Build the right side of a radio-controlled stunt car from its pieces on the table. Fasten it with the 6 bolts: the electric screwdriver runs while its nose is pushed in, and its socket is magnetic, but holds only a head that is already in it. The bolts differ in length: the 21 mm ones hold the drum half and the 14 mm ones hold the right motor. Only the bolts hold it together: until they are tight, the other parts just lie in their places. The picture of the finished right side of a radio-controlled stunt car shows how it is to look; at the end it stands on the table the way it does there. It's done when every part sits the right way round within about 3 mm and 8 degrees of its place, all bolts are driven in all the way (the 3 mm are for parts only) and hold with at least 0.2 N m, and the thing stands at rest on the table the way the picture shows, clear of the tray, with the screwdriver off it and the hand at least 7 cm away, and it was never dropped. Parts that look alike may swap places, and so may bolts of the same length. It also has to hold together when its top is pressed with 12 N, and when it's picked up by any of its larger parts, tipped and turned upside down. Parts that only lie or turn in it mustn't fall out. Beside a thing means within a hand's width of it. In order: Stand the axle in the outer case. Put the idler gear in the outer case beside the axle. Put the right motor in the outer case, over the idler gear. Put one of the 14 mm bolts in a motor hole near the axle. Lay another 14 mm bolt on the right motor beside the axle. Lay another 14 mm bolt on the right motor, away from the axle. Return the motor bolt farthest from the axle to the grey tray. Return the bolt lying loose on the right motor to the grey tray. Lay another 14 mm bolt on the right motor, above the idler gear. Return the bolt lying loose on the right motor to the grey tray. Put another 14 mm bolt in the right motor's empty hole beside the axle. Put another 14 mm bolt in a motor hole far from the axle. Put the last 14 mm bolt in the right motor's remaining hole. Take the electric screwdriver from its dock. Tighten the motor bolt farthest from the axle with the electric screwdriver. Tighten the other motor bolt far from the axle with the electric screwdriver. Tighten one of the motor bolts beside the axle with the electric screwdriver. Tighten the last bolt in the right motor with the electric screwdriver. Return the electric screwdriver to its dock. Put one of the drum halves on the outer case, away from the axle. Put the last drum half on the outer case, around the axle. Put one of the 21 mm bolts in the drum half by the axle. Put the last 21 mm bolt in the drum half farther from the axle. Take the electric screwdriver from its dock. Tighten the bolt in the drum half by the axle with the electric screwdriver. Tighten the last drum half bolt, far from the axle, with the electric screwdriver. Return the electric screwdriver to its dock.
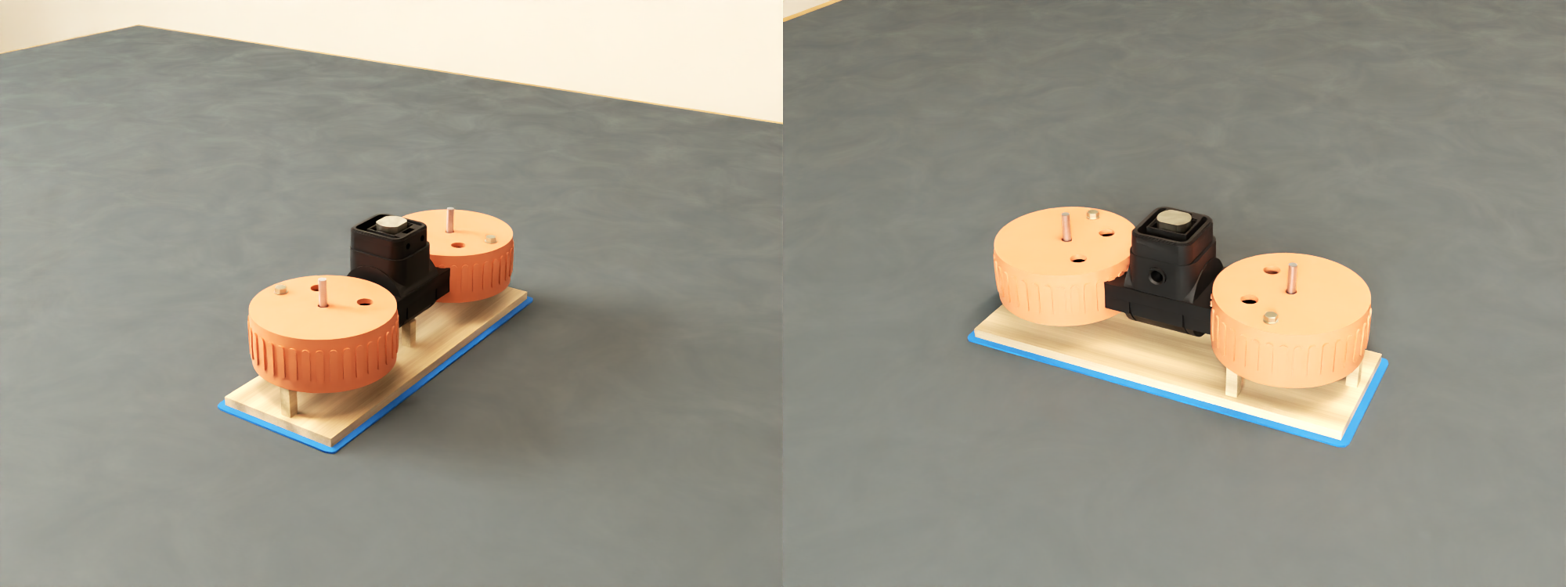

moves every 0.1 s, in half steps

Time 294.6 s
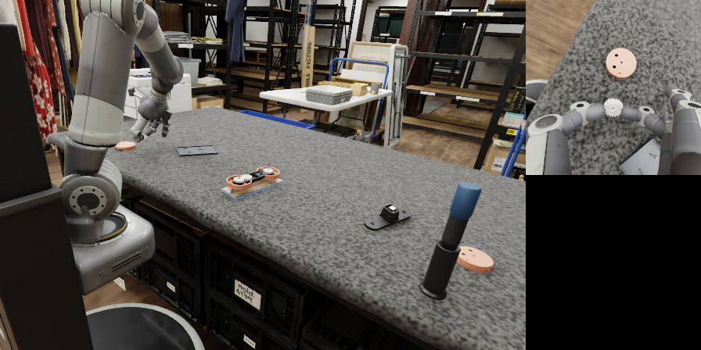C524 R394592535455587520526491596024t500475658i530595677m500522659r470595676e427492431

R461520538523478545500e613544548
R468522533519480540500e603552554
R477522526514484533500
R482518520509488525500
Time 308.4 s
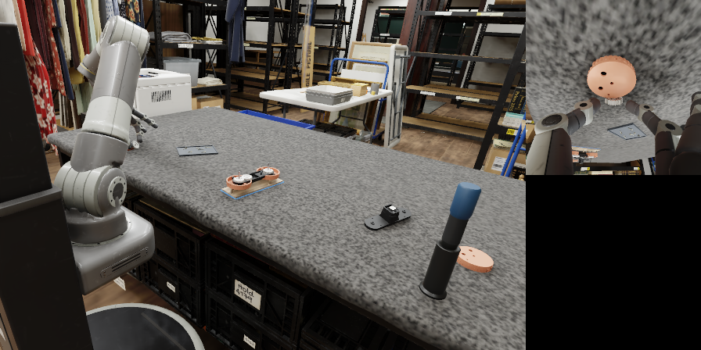C524 R381599545544590494523496597043t500466676i530625657m500532678r470624657e410510475

R500514500
R500510500
hold
hold
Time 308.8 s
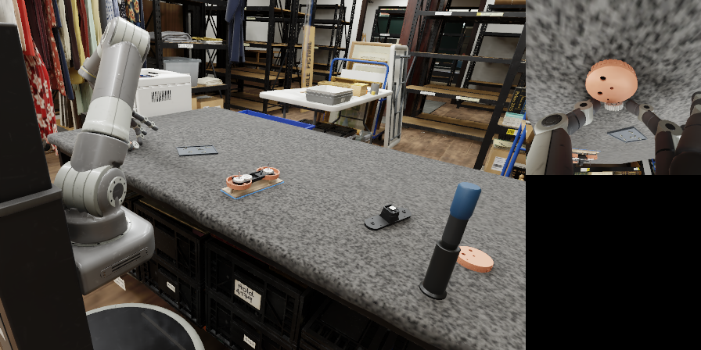C524 R381601545544590494523496597043t500466676i530625657m500532678r470624657e410510476

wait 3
Rt500501500m500499500
Rt500506499i500497503m500491498r500497503
Rt500513497i500493506m500481495r500494505
Rt500518495i500493506m500475492r500493506
Ri500492506m500482494r500492506
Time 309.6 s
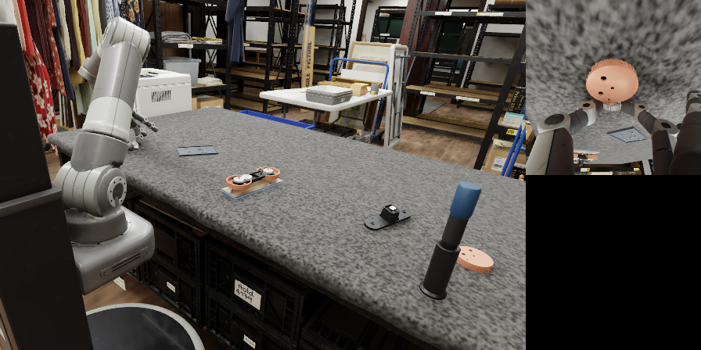C524 R381601545544590494523496597027t500472675i530619662m500522676r470619661e410510476

Rt500512497i500492506m500485496r500492506
Rt500516495i500492506m500478492r500492506
Rt500518494i500492505m500473489r500492505
Rt500519494i500492505m500471488r500492505
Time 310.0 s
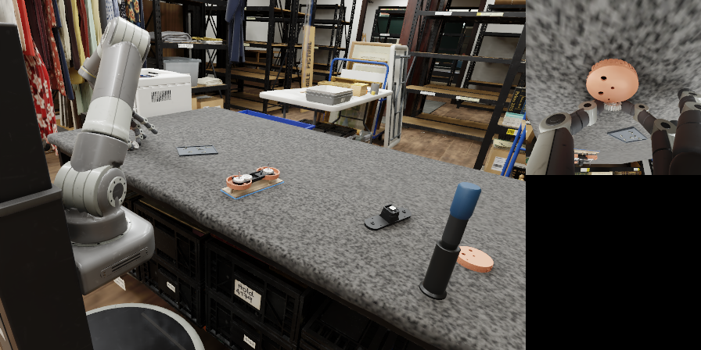C524 R381601545544590494523496597026t500473675i530610669m500522676r470610668e410510476

Ri500492505m500473489r500492505
Rt500517494i500492505m500475490r500492505
R500500500t500516495m500476491r500492504
Rt500515495m500477491
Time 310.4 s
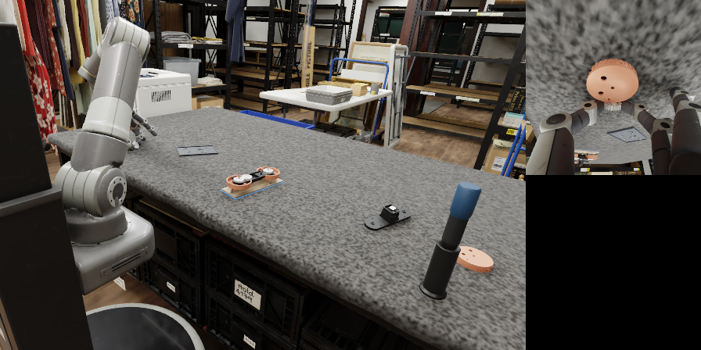C524 R381601545544590494523496597026t500473675i530600674m500523676r470600674e410510476

Rm500478492r500496502
Rt500514496m500479492r500497501
Rt500513496
Rm500480492
R500498500m500480493
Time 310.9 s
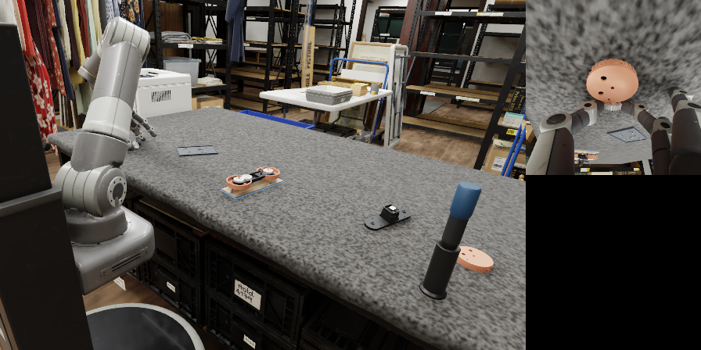C524 R381601545544590494523496597026t500473675i530600675m500523677r470595676e410510476

R503494499501498503500t500512496m500481493
R505492498502498508500
R514488496505500516500
R521486495508500527500
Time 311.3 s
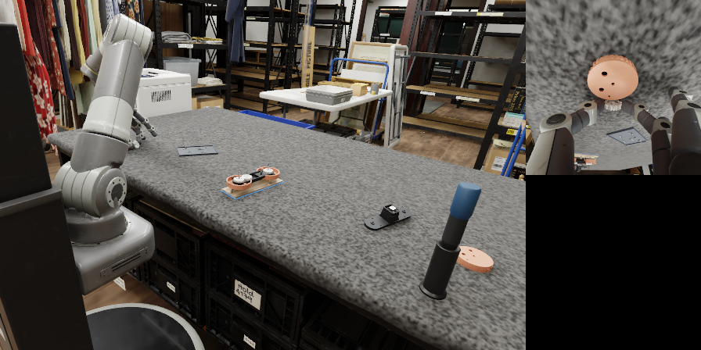C524 R382600544538592496522495597026t500473675i530599675m500523677r470595676e414508472

R523488495508498539500m500482493
R524492493511496547500e554460422
R522496494514496549500e536456410
R519498494515498552500e524464415
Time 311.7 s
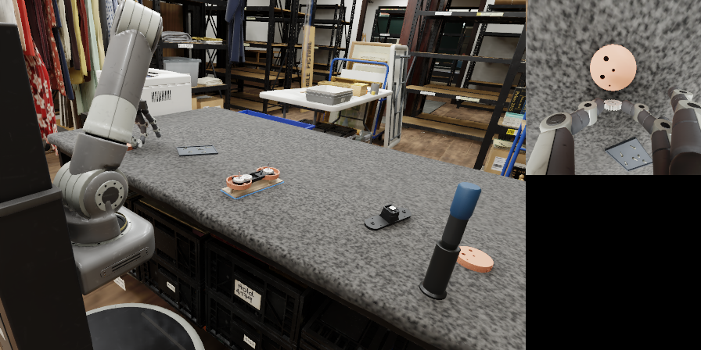C524 R387598543507600505521494598026t500473675i530599675m500523677r470595676e424500457

R518502496515498552500t500511497e518472426
R518502496516496550500e520480438
R518502496516496550500e524488452
R520504497515496552500e533498468
